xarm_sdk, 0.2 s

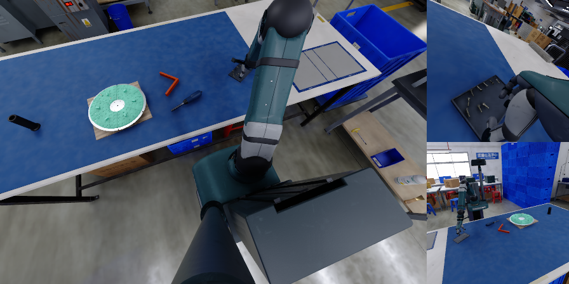R 609 -242 30, 15 14 -98, 75 -66 2, 27, tips 16 17 108, 16 74 108, 6 44 75. Base. Camera -7 154 686, 34 -12 -93, -33 -95 0
arm.set_servo_cartesian([609.1, -241.9, 29.7, 178.9, -12.0, 48.9])
arm.set_gripper_position(242)
arm.move_thumb(15.9, 16.5, 107.8)
arm.move_index(16.4, 74.1, 108.1)
arm.move_middle(6.2, 43.7, 74.6)
base.move(0.0, 0.0, 0.0)

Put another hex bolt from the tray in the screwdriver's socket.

arm.set_servo_cartesian([608.6, -243.3, 29.5, 178.8, -11.9, 48.7])
arm.set_gripper_position(116)
arm.move_thumb(17.0, 25.7, 106.9)
arm.move_index(17.4, 62.1, 108.1)
arm.move_middle(6.2, 43.6, 75.2)
